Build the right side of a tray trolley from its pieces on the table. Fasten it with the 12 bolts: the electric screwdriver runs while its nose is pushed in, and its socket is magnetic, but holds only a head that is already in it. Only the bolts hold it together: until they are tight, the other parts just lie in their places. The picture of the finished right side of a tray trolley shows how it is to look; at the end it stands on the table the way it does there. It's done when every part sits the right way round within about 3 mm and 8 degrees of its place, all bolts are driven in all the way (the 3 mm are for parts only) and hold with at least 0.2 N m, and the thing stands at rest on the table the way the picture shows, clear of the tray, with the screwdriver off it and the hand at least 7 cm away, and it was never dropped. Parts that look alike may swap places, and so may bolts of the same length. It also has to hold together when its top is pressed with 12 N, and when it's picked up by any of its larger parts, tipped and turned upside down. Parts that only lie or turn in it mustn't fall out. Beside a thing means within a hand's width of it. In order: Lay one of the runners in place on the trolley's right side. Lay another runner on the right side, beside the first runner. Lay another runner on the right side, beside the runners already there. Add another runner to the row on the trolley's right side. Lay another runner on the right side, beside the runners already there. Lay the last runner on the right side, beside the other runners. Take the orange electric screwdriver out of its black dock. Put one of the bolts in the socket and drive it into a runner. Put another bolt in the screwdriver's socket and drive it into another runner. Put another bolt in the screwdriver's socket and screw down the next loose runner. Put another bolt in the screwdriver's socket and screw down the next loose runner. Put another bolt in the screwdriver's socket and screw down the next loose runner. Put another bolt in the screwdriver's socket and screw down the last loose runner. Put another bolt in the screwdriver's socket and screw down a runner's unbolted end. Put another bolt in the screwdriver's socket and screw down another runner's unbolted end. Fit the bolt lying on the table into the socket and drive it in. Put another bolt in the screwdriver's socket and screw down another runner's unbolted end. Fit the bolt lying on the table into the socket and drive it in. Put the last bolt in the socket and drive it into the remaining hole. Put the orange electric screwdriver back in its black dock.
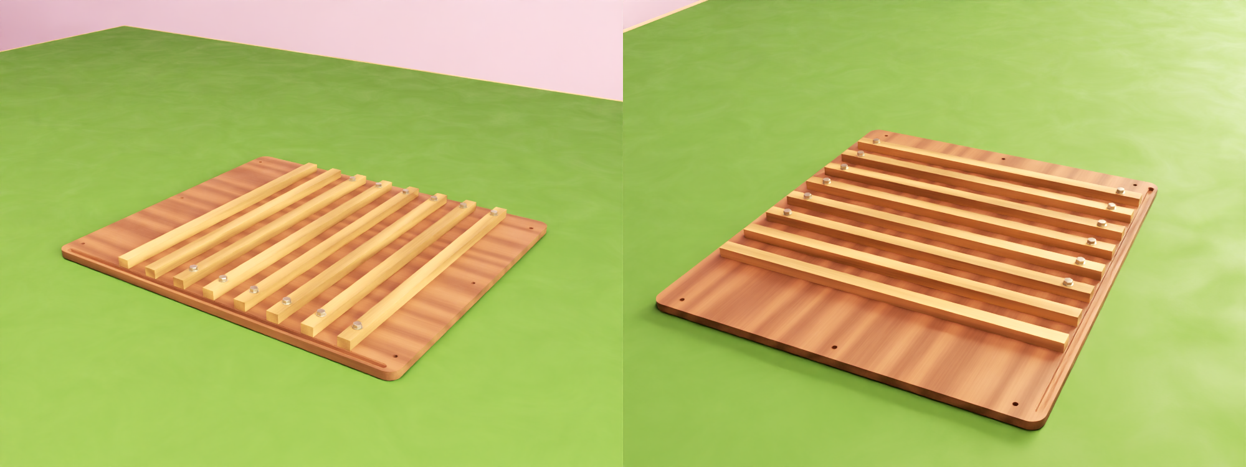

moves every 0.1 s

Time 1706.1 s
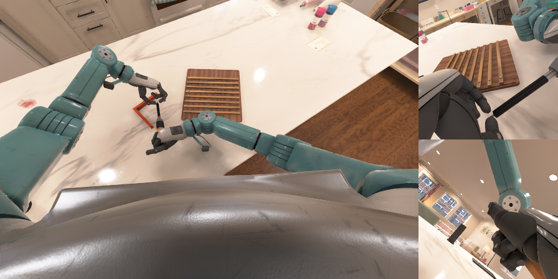C568 R450621290425559469443420483000t555600578i522540558m505535560e557596278 L446625343514593465405503468003t518466606i519440608m506457574e410574285 E496568

hold
hold
hold
hold
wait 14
R500499499
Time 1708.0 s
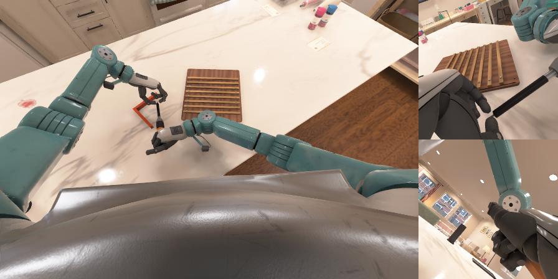C568 R450621290425559469443420483000t555600578i522540558m505535560e557596278 L446625343514593465405503468003t518466606i519440608m506457574e410574285 E496568

R501499497
R503498493
R504497489
R505495487500500500500
R508491488498501500500
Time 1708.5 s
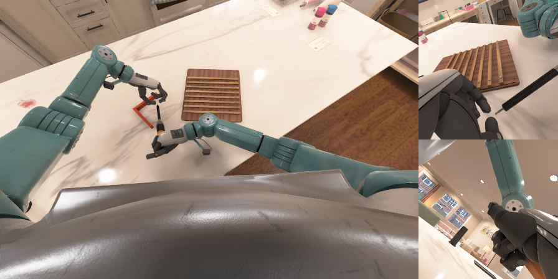C568 R451620286425559469443420483000t555600578i522540558m505535560e561597276 L446625343514593465405503468003t518466606i519440608m506457574e410574285 E496568

R510486493495502500500
R513481500491504500500
R514475508488505500500e521496504
R516471515485505500500
R517469520483506500500
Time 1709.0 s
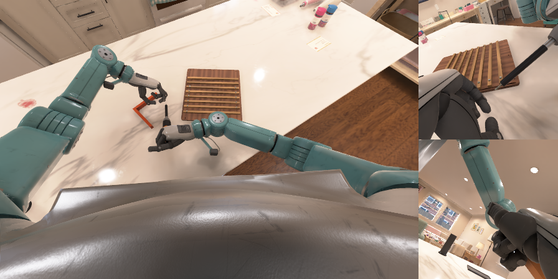C568 R457610286424553463442418502000t555600578i522540558m505535560e570597277 L444626342515593465406503467003t518466606i519440608m506457574e408575284 E496568

R519468522483507500500
R520469523483507500500
R521471523483506500500e522490506
R522473523483506500500
R523474523484507501500e521493498
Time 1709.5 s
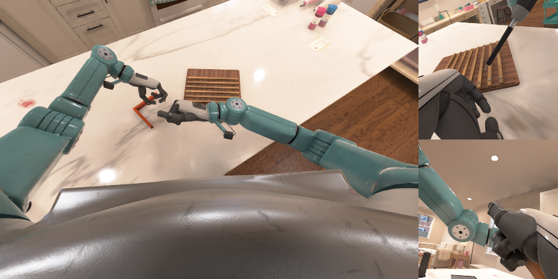C568 R469592299419540458444425536000t555600578i522540558m505535560e584591279 L446625343514593465405503468003t518466606i519440608m506457574e410574285 E496568

R525476523484507501500
R527478522483507500500e522492496
R529479522483507500500
R531481522483506500500e523492493
R533483522483506500500
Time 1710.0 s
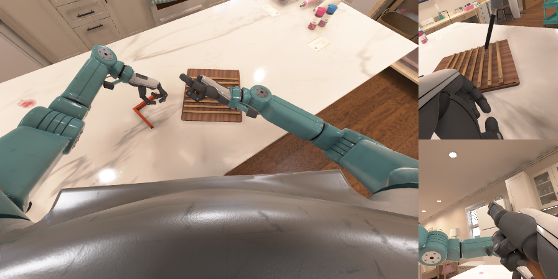C568 R484580311413526458452441565000t555600578i522540558m505535559e596587276 L446625343514593465405503468003t518466606i519440608m506457574e410574285 E496568

R534486521483507500500e522492489
R536489521483507500500
R537491520483506500500e522491488
R538492520484506500500
R538494519484506499500e521488487
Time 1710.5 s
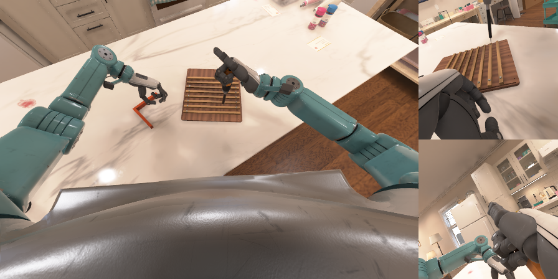C568 R502574321408514462460464584000t555600578i522540558m505535559e608581270 L446625343514593465405503468003t518466606i519440608m506457574e410574285 E496568

R535497517485506499500
R529502513488505500500
R522505510492503500500e507498491
R513506506495502500500
R506507503
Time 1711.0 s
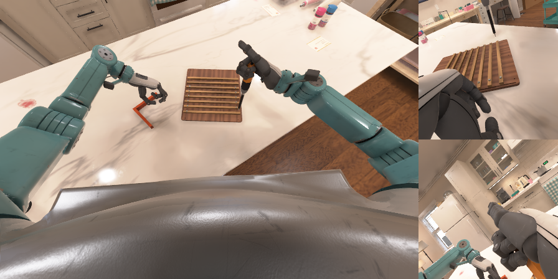C568 R518574329405506468468484593000t555600578i522540558m505535559e614579264 L446625343514593465405503468003t518466606i519440608m506457574e410574285 E496568

R502505501
R500503500500500499500
hold
hold
hold
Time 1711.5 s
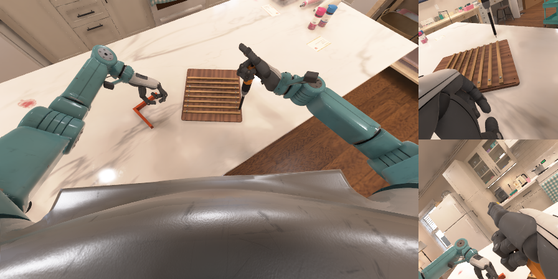C568 R518576329405506469468485594000t555600578i522540558m505535559e614579264 L446625343514593465405503468003t518466606i519440608m506457574e410574285 E496568

hold
hold
hold
hold
hold
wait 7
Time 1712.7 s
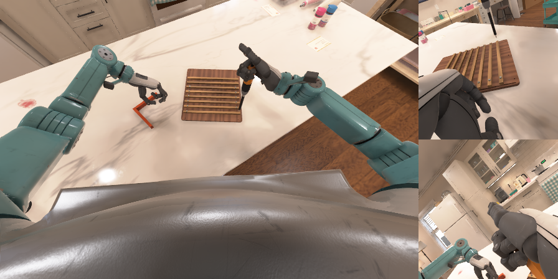C568 R518576329405506469468485594000t555600578i522540558m505535559e614579264 L446625343514593465405503468003t518466606i519440608m506457574e410574285 E496568

hold
hold
hold
hold
hold
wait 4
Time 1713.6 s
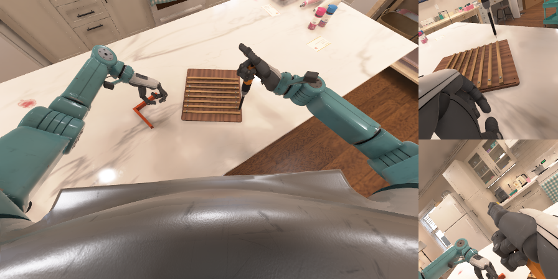C568 R518576329405506469468485594000t555600578i522540558m505535559e614579264 L446625343514593465405503468003t518466606i519440608m506457574e410574285 E496568

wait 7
R500501500
R499502500
R498504500
R497506500
R496506500
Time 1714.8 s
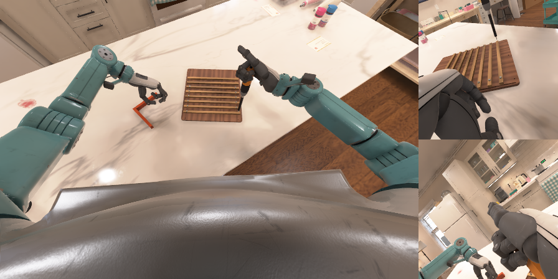C568 R517578329405506469468485594000t555600578i522540558m505535559e613580264 L446625343514593465405503468003t518466606i519440608m506457574e410574285 E496568

R497504500
R498503500
hold
R500501500
R500501500
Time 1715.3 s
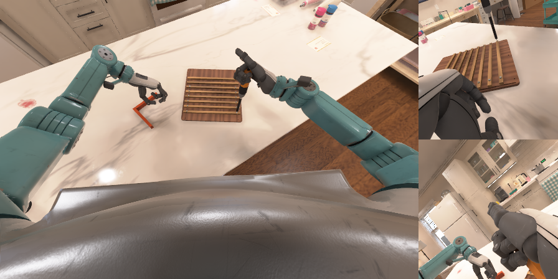C568 R516579329405506469468485594000t555600578i522540558m505535559e612581264 L446625343514593465405503468003t518466606i519440608m506457574e410574285 E496568

R500502500
R500502500
R500502500
R500502500
R500502500
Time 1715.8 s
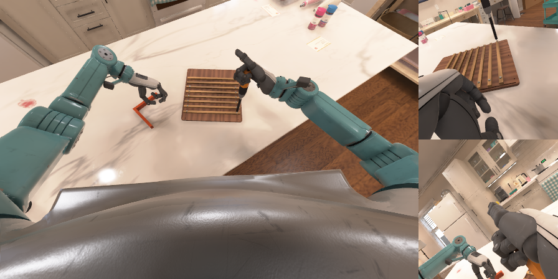C568 R514581329406506468467485593000t555600578i522540558m505535559e610583265 L444627342515593465406503467003t518466606i519440608m506457574e408575284 E496568

hold
R500502500499500500500
hold
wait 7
R500500500
R500498500
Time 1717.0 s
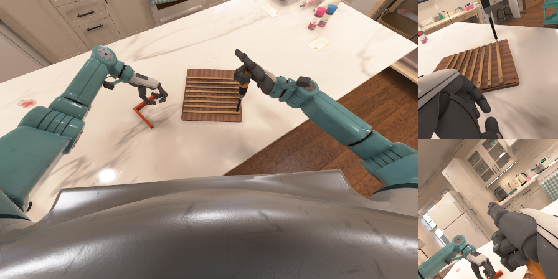C568 R514581329406507468467485593000t555600578i522540558m505535559e610583265 L444627342515593465406503467003t518466606i519440608m506457574e408575284 E496568

R500497500
R500497501
hold
hold
R500501500
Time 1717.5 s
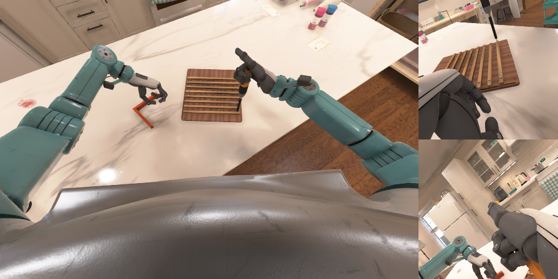C568 R516579330405506469468486594000t555600578i522540558m505535559e612581264 L446625343514593465405503468003t518466606i519440608m506457574e410574285 E496568

R500502500
R500502500
R500502500
hold
R500502500
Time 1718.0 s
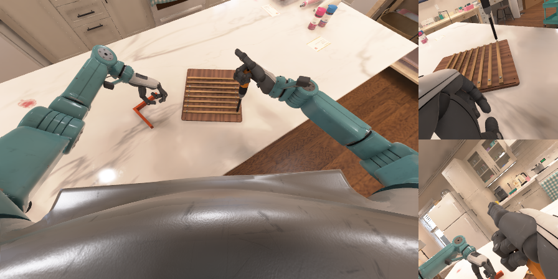C568 R514581330406506468467485593000t555600578i522540558m505535559e610583265 L444626342515593465406503467003t518466606i519440608m506457574e408575284 E496568

hold
hold
hold
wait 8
R500500500
R500498500
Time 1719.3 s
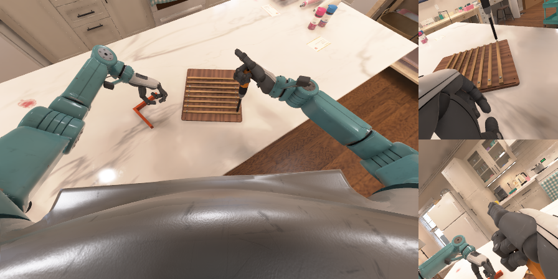C568 R514581330406507468467485593000t555600578i522540558m505535559e610583265 L444627342515593465406503467003t518466606i519440608m506457574e408575284 E496568

R500497500
R499496500
R499498500
R500500500
R501502500
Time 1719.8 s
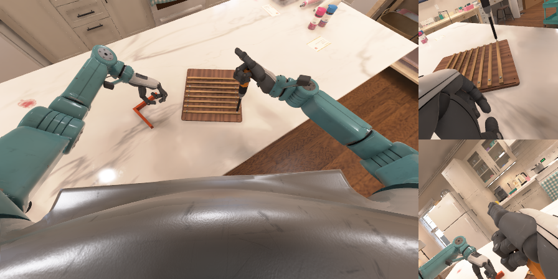C568 R516579330405506469468486594000t555600578i522540558m505535559e611581264 L446625343514593465405503468003t518466606i519440608m506457574e410574285 E496568

R500502500
R500502500
R500502500
hold
R500502500
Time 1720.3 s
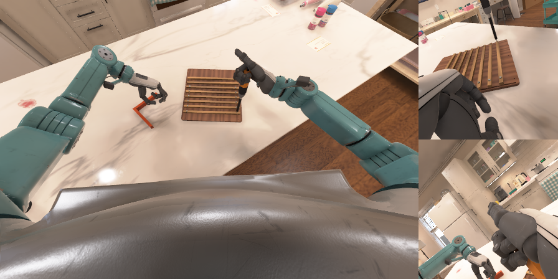C568 R514581330406506468467485593000t555600578i522540558m505535559e610583265 L444626342515593465406503467003t518466606i519440608m506457574e408575284 E496568

hold
hold
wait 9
R500500500
R500498500
R499497500
